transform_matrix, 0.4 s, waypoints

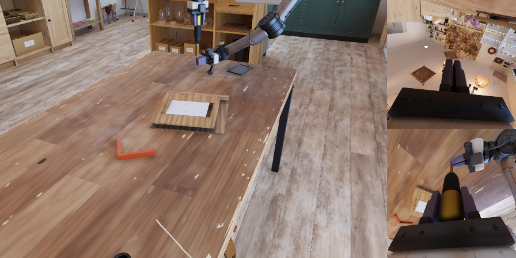R 427 -245 307, -1 0 -100, -79 61 0, 36. L 419 -241 103, 86 -51 -5, 51 86 0, 2. Base. Camera 1952 327 650, -80 -31 -51, -36 93 0
right matrix: -0.611 -0.791 -0.006 0.427 -0.791 0.611 -0.003 -0.245 0.006 0.003 -1.000 0.307; gripper: 0.036
left matrix: -0.046 0.506 0.861 0.419 0.030 0.862 -0.505 -0.241 -0.998 0.003 -0.055 0.103; gripper: 0.002
base: 0.000 0.000 0.000

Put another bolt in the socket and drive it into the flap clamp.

right matrix: -0.679 -0.734 -0.005 0.427 -0.734 0.679 -0.005 -0.245 0.007 0.000 -1.000 0.308; gripper: 0.000
left matrix: -0.044 0.505 0.862 0.419 0.029 0.863 -0.505 -0.241 -0.999 0.003 -0.053 0.104; gripper: 0.005
